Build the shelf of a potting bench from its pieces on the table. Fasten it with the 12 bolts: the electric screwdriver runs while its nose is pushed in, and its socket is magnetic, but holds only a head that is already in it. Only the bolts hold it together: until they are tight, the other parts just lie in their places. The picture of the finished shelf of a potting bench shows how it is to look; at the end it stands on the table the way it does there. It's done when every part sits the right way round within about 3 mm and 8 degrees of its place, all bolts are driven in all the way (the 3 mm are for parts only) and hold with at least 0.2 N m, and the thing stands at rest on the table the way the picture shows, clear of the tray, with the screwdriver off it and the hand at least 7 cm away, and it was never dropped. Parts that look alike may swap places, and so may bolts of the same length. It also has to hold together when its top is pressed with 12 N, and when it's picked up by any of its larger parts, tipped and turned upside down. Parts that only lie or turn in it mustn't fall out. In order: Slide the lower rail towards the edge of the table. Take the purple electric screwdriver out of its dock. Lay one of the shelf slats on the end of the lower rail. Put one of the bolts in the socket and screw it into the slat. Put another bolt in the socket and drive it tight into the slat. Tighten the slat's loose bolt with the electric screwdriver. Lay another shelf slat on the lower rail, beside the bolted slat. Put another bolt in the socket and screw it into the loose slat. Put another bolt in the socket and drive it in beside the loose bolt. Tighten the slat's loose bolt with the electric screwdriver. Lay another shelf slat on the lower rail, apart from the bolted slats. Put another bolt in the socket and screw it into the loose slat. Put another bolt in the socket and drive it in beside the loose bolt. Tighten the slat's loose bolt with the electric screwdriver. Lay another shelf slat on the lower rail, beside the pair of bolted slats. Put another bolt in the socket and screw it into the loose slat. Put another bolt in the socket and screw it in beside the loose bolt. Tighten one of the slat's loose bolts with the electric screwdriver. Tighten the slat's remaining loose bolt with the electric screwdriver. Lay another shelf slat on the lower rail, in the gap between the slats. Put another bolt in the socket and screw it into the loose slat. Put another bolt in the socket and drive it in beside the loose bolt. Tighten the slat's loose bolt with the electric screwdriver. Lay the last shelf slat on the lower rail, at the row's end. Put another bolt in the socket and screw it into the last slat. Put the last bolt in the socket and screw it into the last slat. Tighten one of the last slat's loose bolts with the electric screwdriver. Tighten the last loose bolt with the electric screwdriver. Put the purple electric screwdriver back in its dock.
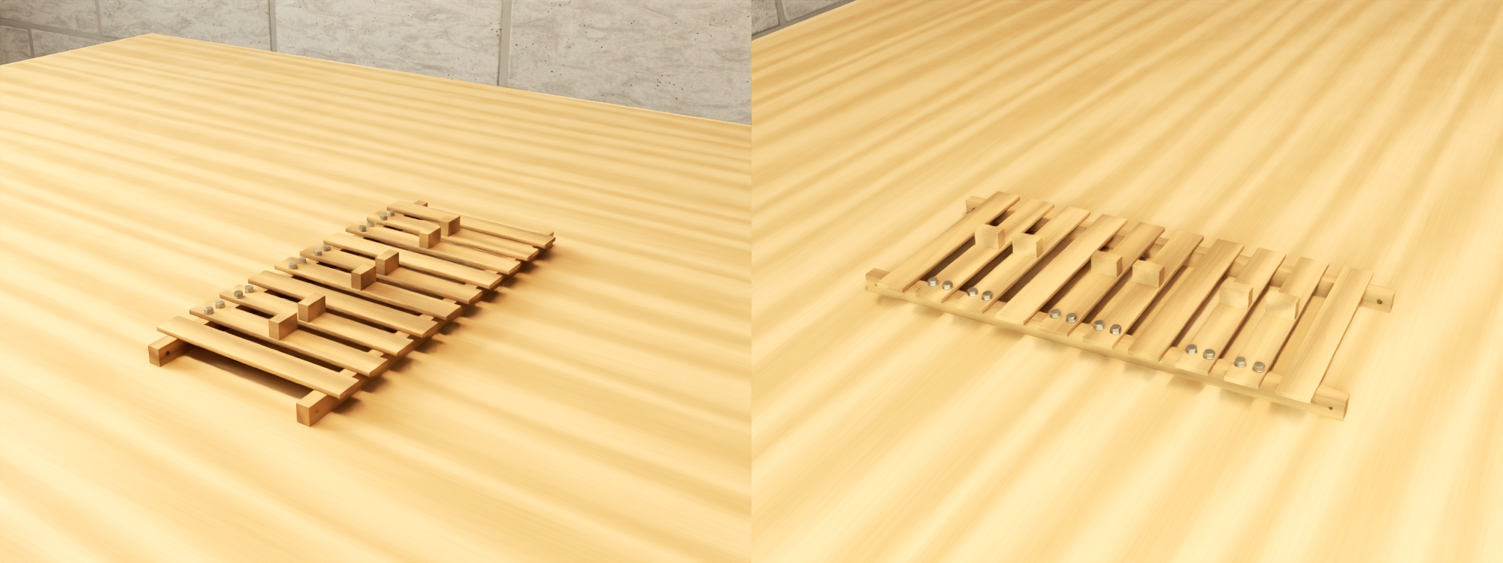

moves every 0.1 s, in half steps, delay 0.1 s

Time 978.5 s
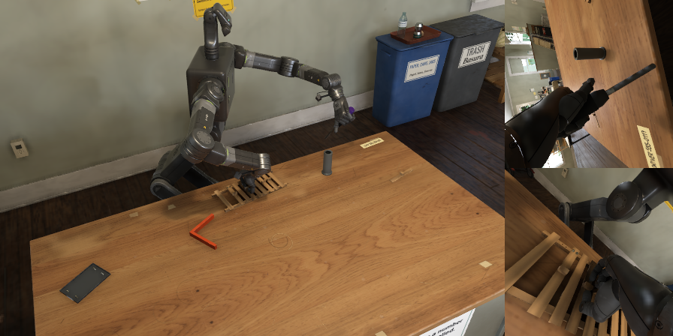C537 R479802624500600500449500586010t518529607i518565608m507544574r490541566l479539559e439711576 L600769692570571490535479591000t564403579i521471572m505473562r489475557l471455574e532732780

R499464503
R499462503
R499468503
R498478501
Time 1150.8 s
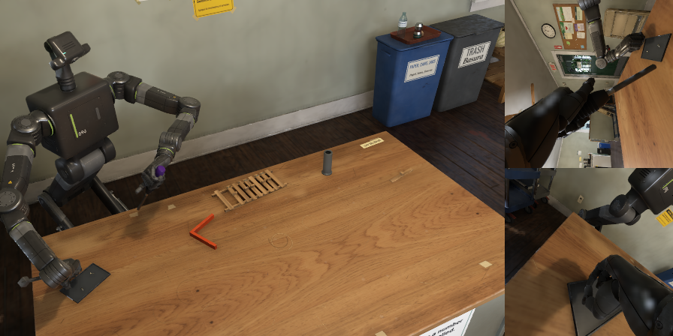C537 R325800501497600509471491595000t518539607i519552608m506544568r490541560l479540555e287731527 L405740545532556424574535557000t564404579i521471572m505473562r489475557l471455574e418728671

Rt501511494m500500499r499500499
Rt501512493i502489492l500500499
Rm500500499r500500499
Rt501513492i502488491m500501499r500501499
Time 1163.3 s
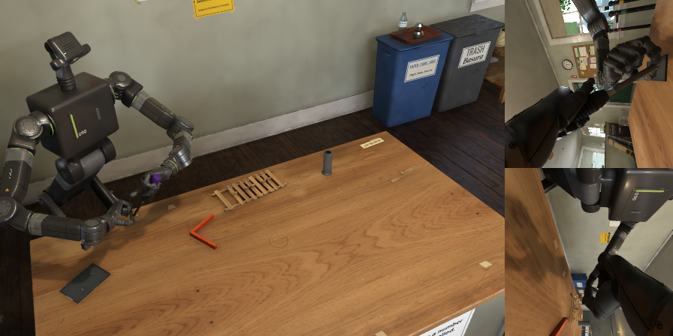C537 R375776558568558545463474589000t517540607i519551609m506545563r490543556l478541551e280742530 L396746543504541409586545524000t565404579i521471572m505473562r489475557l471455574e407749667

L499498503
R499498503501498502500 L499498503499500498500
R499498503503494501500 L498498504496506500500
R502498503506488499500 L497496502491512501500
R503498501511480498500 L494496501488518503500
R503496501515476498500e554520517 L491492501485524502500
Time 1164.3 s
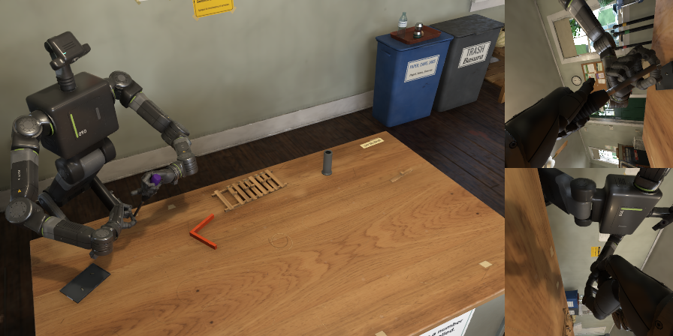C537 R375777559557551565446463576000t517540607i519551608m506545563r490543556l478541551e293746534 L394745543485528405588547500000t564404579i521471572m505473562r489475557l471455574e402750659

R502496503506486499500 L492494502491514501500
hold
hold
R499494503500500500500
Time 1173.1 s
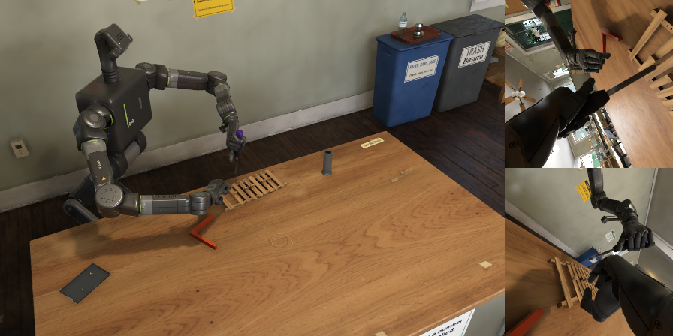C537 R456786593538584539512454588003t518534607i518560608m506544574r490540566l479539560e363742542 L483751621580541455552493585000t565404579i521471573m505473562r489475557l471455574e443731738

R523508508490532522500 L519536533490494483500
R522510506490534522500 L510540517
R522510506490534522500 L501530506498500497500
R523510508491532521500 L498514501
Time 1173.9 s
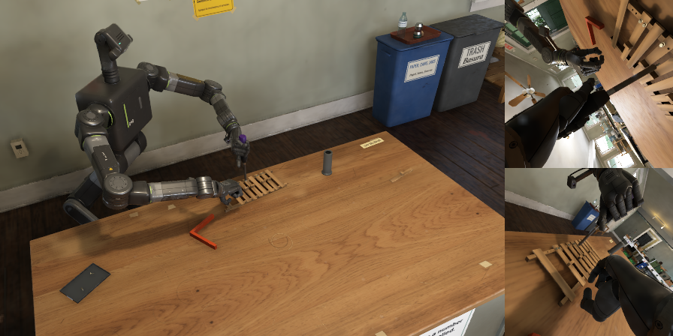C537 R465792595520597513561477576003t518534607i518560608m506544574r490540566l479539560e373730542 L488760628586526457547493588000t565404579i521471573m505473562r489475557l471455574e435744744

R527510503491534521500 L497496502
R525510504491532521500
R522510506493528520500
R516506504493522516500
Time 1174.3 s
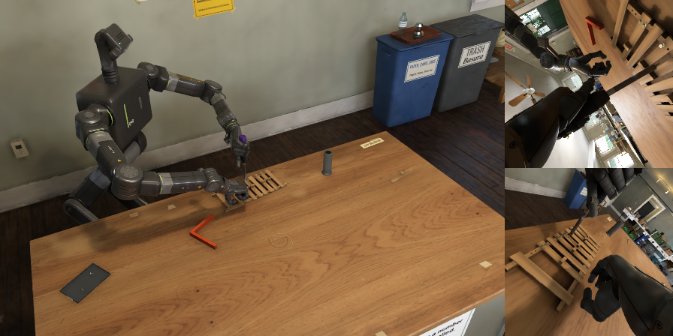C537 R470795595507600504578492562003t518534607i518560608m506544574r490540566l479539560e382724545 L488761628586526457547493588000t565404579i521471573m505473562r489475557l471455574e435744744

R511502503494514510500
hold
hold
hold
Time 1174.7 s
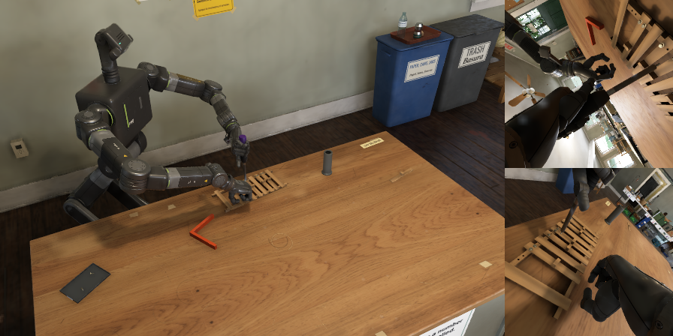C537 R472796595499600501585500553003t518534607i518560608m506544574r490540566l479539560e387722549 L488761628586526457547493588000t565404579i521471573m505473562r489475557l471455574e435744744

R498498501
hold
hold
hold
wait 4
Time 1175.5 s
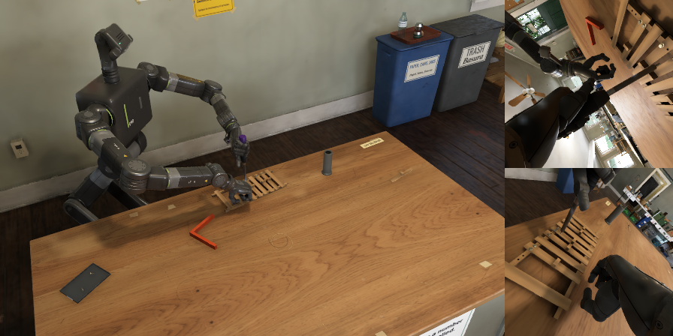C537 R472796595499600500585500553003t518534607i518560608m506544574r490540566l479539560e387722549 L488761628586526457547493588000t565404579i521471573m505473562r489475557l471455574e435744744

hold
hold
hold
hold
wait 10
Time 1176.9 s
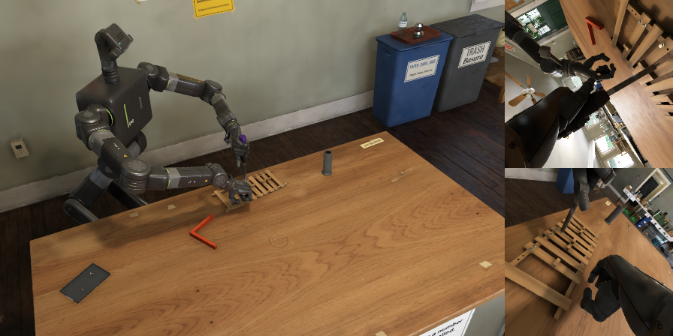C537 R472796595499600501585500553003t518534607i518560608m506544574r490540566l479539560e387722549 L488761628586526457547493588000t565404579i521471573m505473562r489475557l471455574e435744744

hold
hold
hold
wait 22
L492496502
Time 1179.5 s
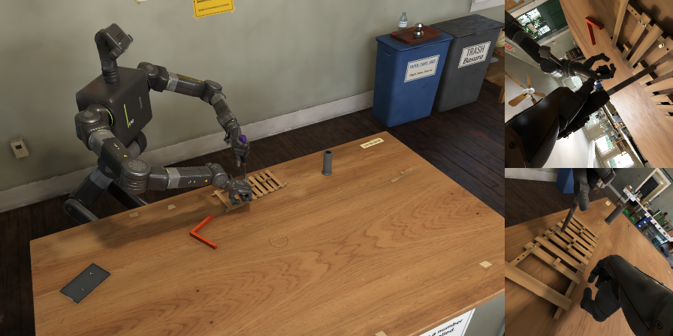C537 R472796595499600501585500553003t518534607i518560608m506544574r490540566l479539560e387722549 L488761628586526457547493588000t565404579i521471573m505473562r489475557l471455574e435744744

L483496507
L475498512
L471498514
L475496512
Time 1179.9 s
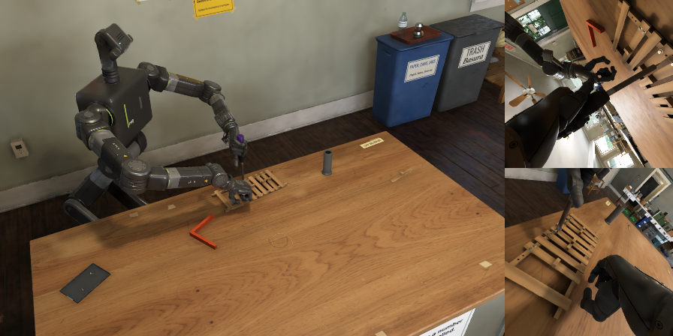C537 R472796595499600501585500553003t518534607i518560608m506544574r490540566l479539560e387722549 L485761630586526457547493588000t565404579i521471573m505473562r489475557l471455574e434745746

hold
hold
hold
hold
hold
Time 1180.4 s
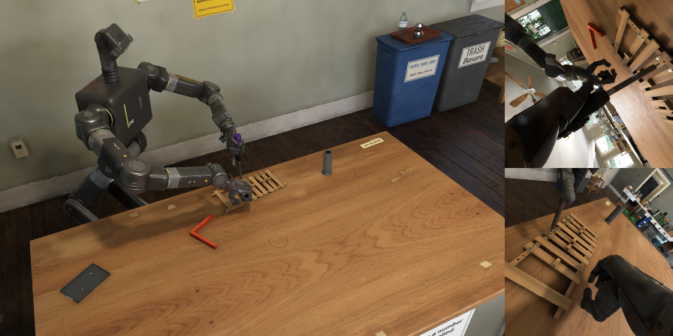C537 R472796595499600501585500553003t518534607i518560608m506544574r490540566l479539560e387722549 L482761631586526457547493588000t565404579i521471573m505473562r489475557l471455574e432747747

hold
hold
hold
L498498501
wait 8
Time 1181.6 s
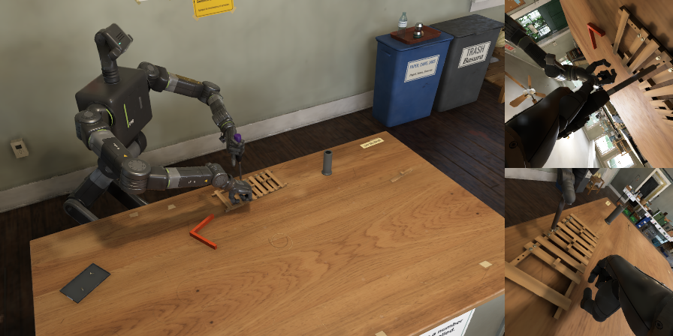C537 R472796595499600500585500553003t518534607i518560608m506544574r490540566l479539560e387722549 L483761631586526457547493588000t565404579i521471573m505473562r489475557l471455574e432747747

hold
hold
hold
hold
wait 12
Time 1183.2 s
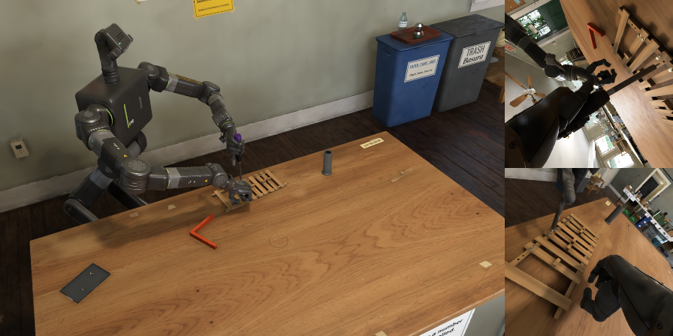C537 R472796595499600501585500553003t518534607i518560608m506544574r490540566l479539560e387722549 L483761631586526457547493588000t565404579i521471573m505473562r489475557l471455574e432747747

hold
hold
hold
hold
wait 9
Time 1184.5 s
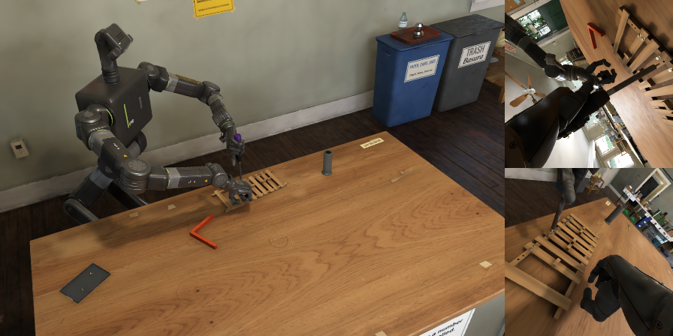C537 R472796595499600501585500553003t518534607i518560608m506544574r490540566l479539560e387722549 L483761631586526457547493588000t565404579i521471573m505473562r489475557l471455574e432747747

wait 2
L498500501
L498506501
L497510499e490518494
L497508499
L497506499
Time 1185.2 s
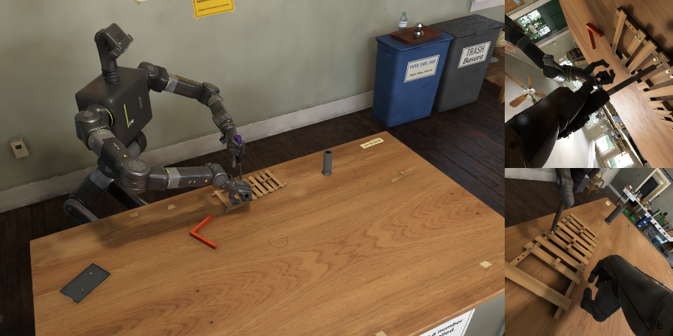C537 R472796595499600500585500553003t518534607i518560608m506544574r490540566l479539560e387722549 L483762631586526457547493588000t565404579i521471573m505473562r489475557l471455574e431748747

L498502501
L497502499
hold
hold
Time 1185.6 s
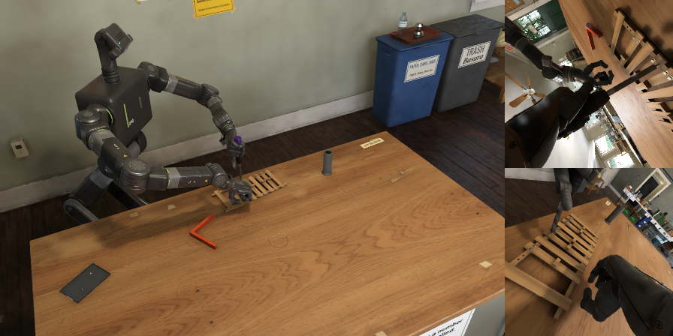C537 R472796595499600501585500553003t518534607i518560608m506544574r490540566l479539560e387722549 L483764631586526457547493588000t565404579i521471573m505473562r489475557l471455574e430750747

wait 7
L497498502
hold
L497500502
L497502499
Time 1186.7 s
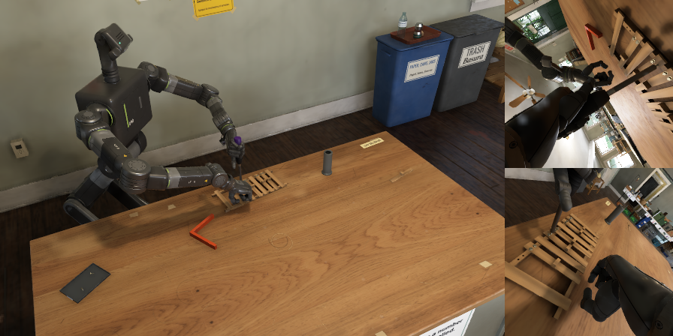C537 R472796595499600501585500553003t518534607i518560608m506544574r490540566l479539560e387722549 L483764631586526457547493588000t565404579i521471573m505473562r489475557l471455574e430750747

L500502500
L500500500
hold
hold
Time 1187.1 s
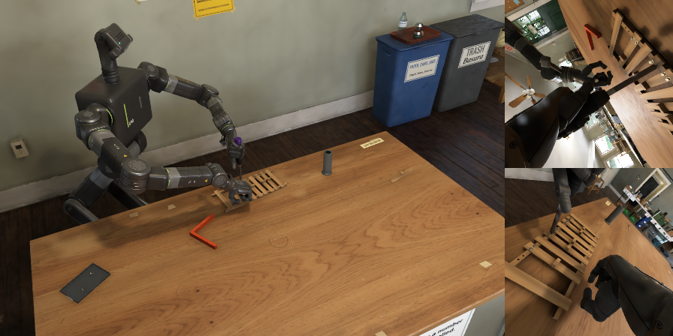C537 R472796595499600500585500553003t518534607i518560608m506544574r490540566l479539560e387722549 L483765631586526457547493588000t565404579i521471573m505473562r489475557l471455574e430750746

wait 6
L500498500
L500500500
hold
hold
L501500502
L499500503
hold
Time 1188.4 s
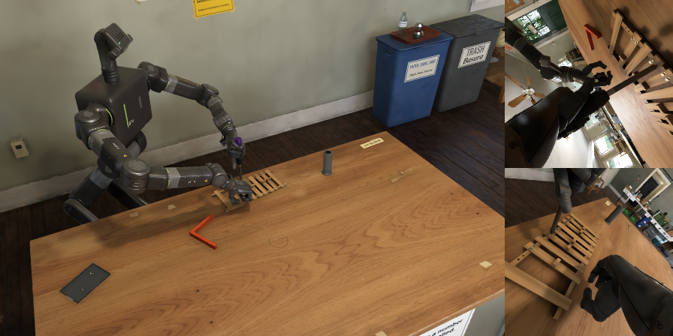C537 R472796595499600500585500553003t518534607i518560608m506544574r490540566l479539560e387722549 L483765631586527457547493588000t565404579i521471573m505473562r489475557l471455574e430750746

L494500501
L495498499
hold
L498500497
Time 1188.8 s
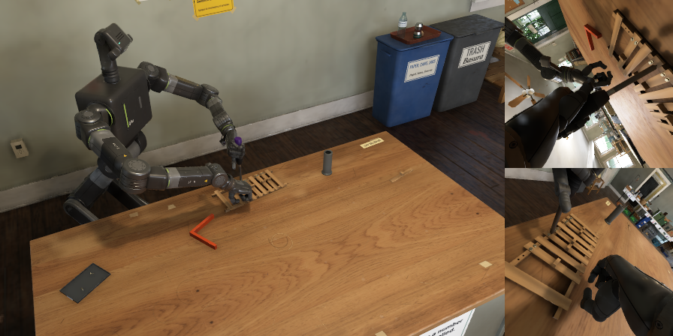C537 R472796595499600501585500553003t518534607i518560608m506544574r490540566l479539560e387722549 L483765631586527457547493588000t564404579i521471573m505473562r489475557l471455574e430750746

L502498499
L503498501
L504498502
L500498504
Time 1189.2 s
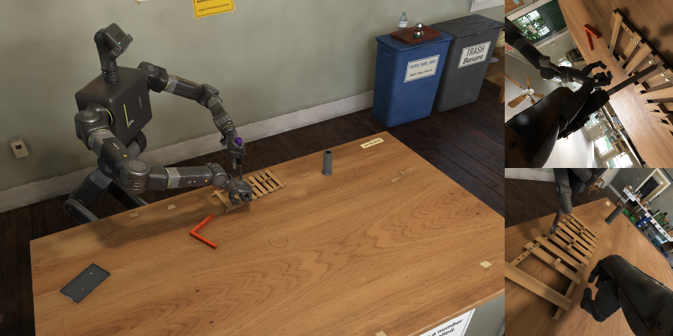C537 R472796595499600500585500553003t518534607i518560608m506544574r490540566l479539560e387722549 L483765630586527457547493588000t565404579i521471573m505473562r489475557l471455574e430750746

L499498505
L495498503
L494500501
L495500499
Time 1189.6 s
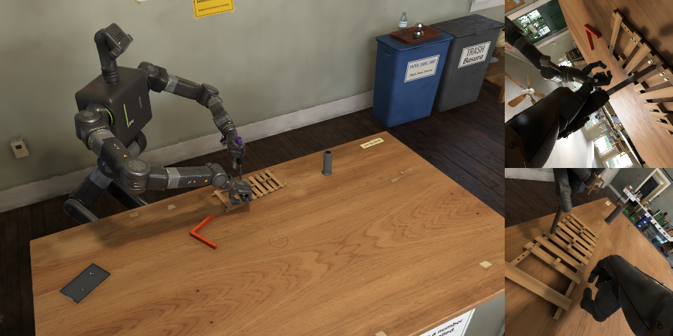C537 R472796595499600501585500553003t518534607i518560608m506544574r490540566l479539560e387722549 L483765631586527457547493588000t564403579i521471573m505473562r489475557l471455574e430750747

L499500498
L502502496
L503506498
L502508499
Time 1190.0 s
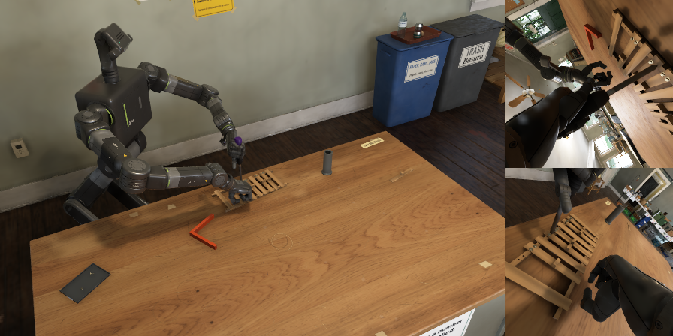C537 R472796595499600500585500553003t518534607i518560608m506544574r490540566l479539560e387722549 L483765631586527457547493588000t564404579i521471573m505473562r489475557l471455574e430750746

L500508500
L500508500
L500510500
hold
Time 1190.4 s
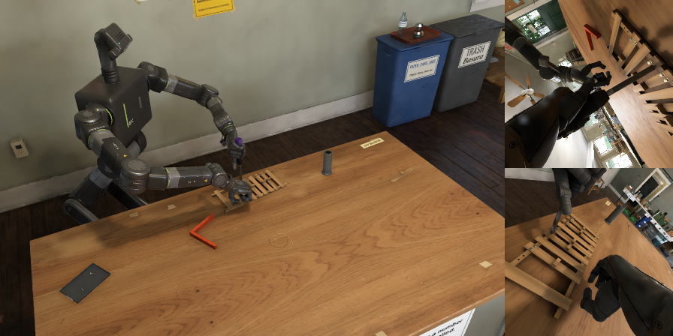C537 R472796595499600500585500553003t518534607i518560608m506544574r490540566l479539560e387722549 L483766630586528457547493588000t564403579i521471573m505473562r489475557l471455574e430750746

hold
hold
hold
hold
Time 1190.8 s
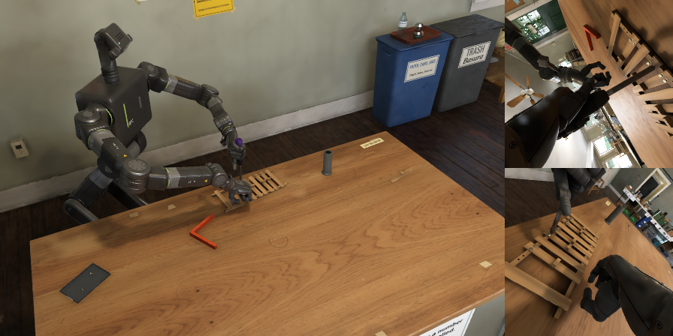C537 R472796595499600500585500553003t518534607i518560608m506544574r490540566l479539560e387722549 L483766630586528457547493588000t564403579i521471573m505473562r489475557l471455574e430750746

hold
hold
hold
L498502501
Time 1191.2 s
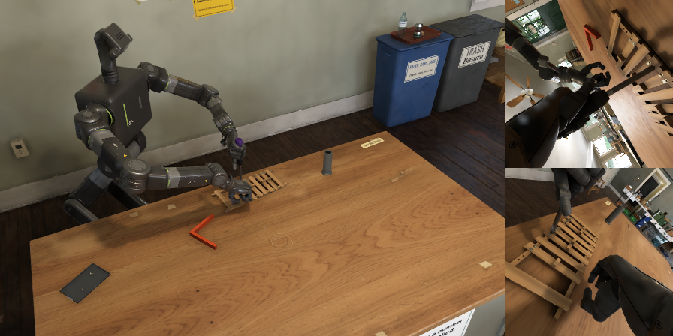C537 R472796595499600500585500553003t518534607i518560608m506544574r490540566l479539560e387722549 L483766630586528457547493588000t564403579i521471573m505473562r489475557l471455574e430750746

L497498502e486522496
L497498502
L496498500
hold
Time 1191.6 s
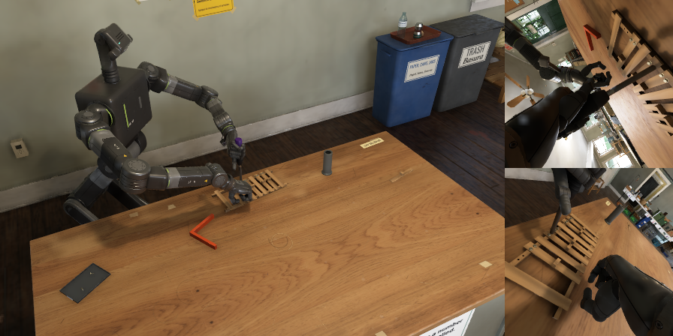C537 R472796595499600501585500553003t518534607i518560608m506544574r490540566l479539560e387722549 L483766631586528457547493588000t564403579i521471573m505473562r489475557l471455574e429752745

hold
hold
hold
hold
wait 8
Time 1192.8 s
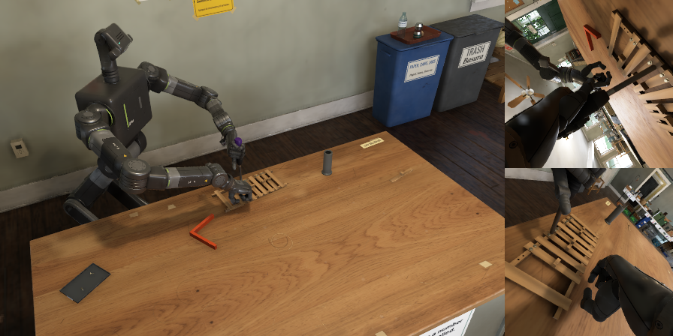C537 R472796595499600500585500553003t518534607i518560608m506544574r490540566l479539560e387722549 L483765630586527457547493588000t564404579i521471573m505473562r489475557l471455574e429753745

hold
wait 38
L498502501
L500506500
L501512502
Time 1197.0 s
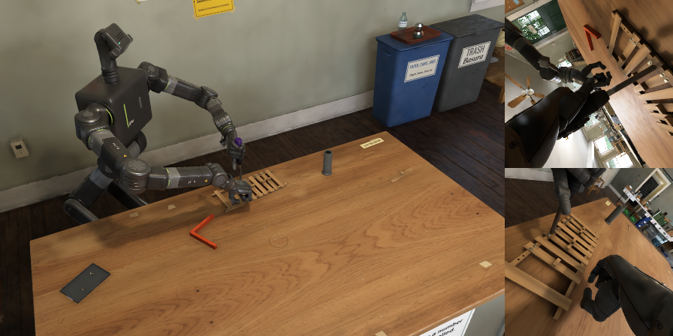C537 R472796595499600500585500553003t518534607i518560608m506544574r490540566l479539560e387722549 L483765630586527457547493588000t564404579i521471573m505473562r489475557l471455574e429753745

L501514502
L503516501
L506520499
L504522500
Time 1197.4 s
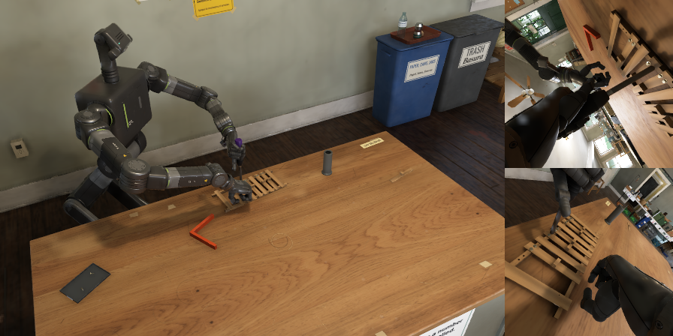C537 R472796595499600500585500553003t518534607i518560608m506544574r490540566l479539560e387722549 L483766630586527456547493588000t564403579i521471572m505473562r488475557l471455574e429753745

hold
L499520503
hold
L501520502498498497500
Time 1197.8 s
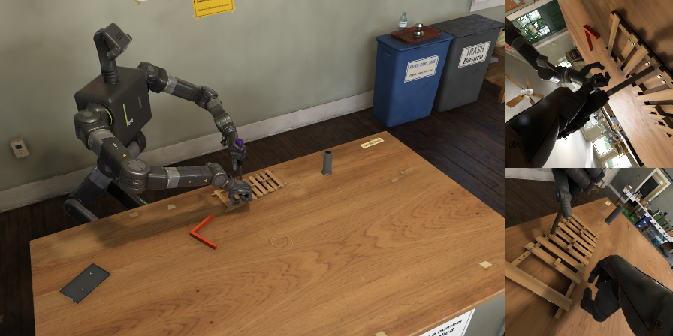C537 R472796595499600500585500553003t518534607i518560608m506544574r490540566l479539560e387722549 L483767630585528457547493588000t564403579i521471572m505473562r488475557l471455574e429752745

hold
hold
hold
hold
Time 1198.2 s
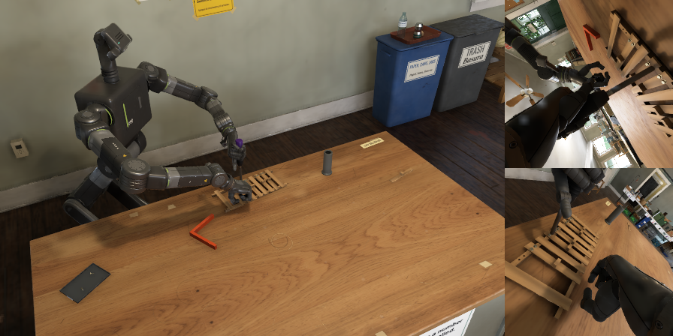C537 R472796595500600500585500553003t518534607i518560608m506544574r490540566l479539560e387722549 L483767630586528457546493588000t564403579i521471572m505473562r488475557l471455574e429753745

hold
hold
hold
hold
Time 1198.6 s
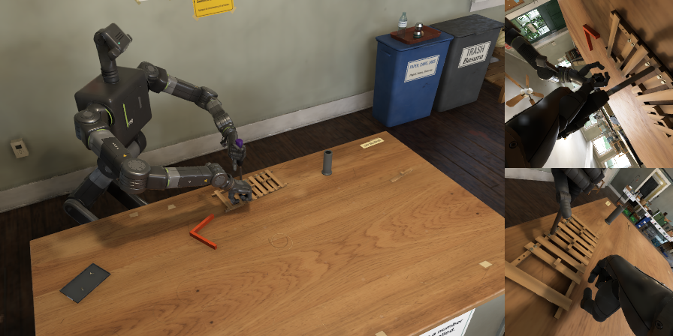C537 R472796595500600500585500553003t518534607i518560608m506544574r490540566l479539560e387722549 L483767630586528457546493588000t564403579i521471572m505473562r488475557l471455574e429753745

hold
hold
hold
hold
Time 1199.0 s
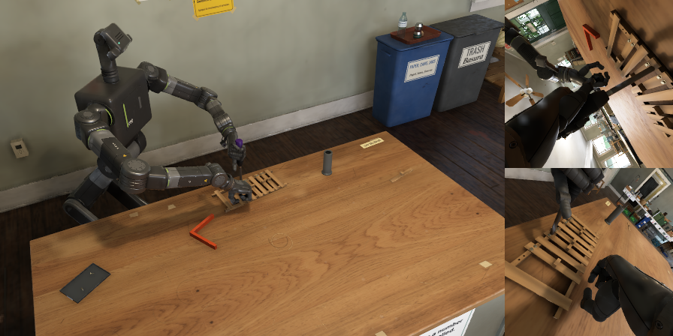C537 R472796595500600500585500553003t518534607i518560608m506544574r490540566l479539560e387722549 L483767630586528457546493588000t564403579i521471572m505473562r488475557l471455574e429753745

L501516502
hold
hold
hold
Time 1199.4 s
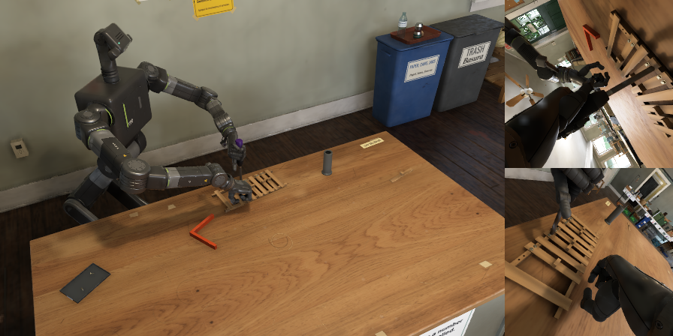C537 R472796595500600500585500553003t518534607i518560608m506544574r490540566l479539560e387722549 L483767630586528457546493588000t564403579i521471572m505473562r488475557l471455574e429753745

hold
hold
hold
hold
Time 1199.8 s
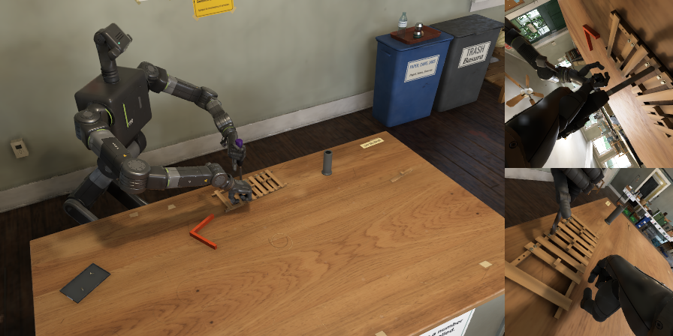C537 R472796595500600500585500553003t518534607i518560608m506544574r490540566l479539560e387722549 L483767630586528457546493588000t564403579i521471572m505473562r488475557l471455574e429753745

hold
L499514503
L498510504e493506504
L495504503
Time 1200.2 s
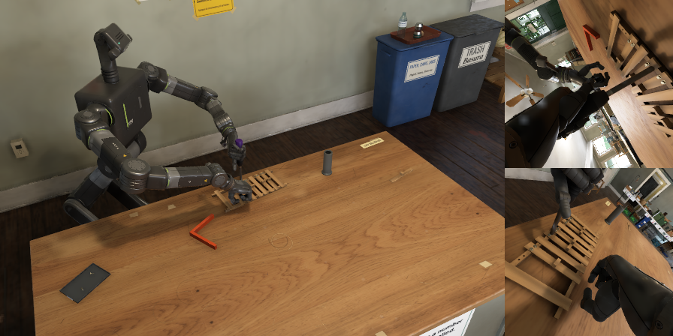C537 R472796595499600500585500553003t518534607i518560608m506544574r490540566l479539560e387722549 L483767630586528457546493588000t564403579i521471572m505473562r488475557l471455574e429753745

L497498502
L497496502
L497496502
hold
